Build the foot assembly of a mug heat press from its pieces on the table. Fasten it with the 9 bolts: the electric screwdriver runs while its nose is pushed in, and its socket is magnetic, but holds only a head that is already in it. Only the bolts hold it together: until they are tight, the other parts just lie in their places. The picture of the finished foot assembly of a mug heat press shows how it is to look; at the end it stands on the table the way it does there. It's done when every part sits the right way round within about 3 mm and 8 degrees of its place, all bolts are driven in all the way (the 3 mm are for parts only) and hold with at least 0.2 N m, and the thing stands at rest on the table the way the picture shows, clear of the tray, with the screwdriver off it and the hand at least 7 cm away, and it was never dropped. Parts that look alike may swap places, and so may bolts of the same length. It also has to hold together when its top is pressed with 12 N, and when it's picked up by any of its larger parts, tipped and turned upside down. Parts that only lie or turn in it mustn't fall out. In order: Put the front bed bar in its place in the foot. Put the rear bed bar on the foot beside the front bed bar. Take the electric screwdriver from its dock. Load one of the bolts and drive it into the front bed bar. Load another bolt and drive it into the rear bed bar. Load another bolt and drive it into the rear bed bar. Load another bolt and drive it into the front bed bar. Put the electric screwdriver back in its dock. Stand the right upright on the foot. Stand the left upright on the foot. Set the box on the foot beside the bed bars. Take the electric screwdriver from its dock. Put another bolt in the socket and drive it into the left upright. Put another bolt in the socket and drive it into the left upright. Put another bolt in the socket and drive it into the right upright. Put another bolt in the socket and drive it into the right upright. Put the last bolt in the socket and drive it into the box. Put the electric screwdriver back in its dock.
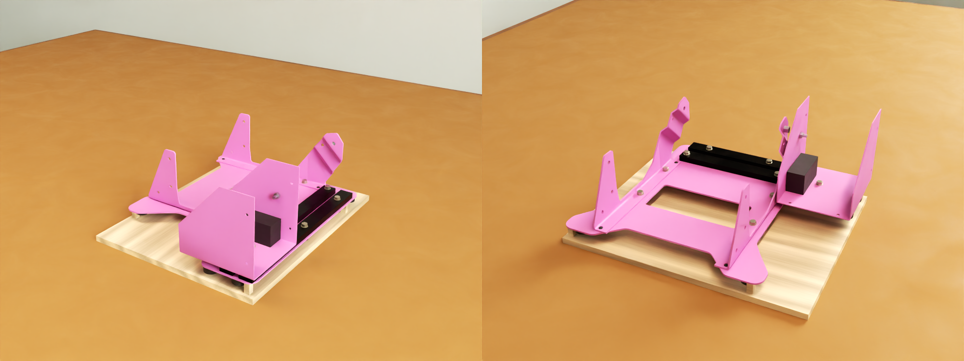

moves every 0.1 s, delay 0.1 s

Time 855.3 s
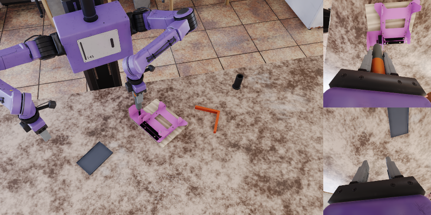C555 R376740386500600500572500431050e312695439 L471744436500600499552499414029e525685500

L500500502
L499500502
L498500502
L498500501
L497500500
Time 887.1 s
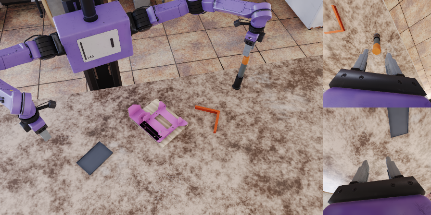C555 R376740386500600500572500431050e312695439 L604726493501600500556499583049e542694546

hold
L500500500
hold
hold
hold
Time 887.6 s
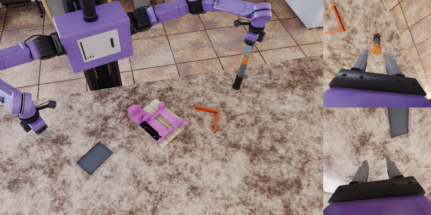C555 R376740386500600500572500431050e312695439 L604726493501600500556499583049e542694546

hold
hold
hold
hold
hold
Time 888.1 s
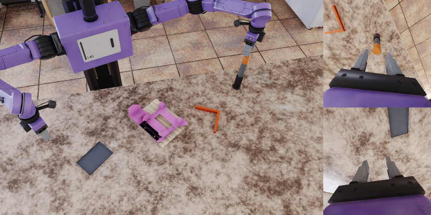C555 R376740386500600500572500431050e312695439 L604726493501600500556499583049e542694546

done
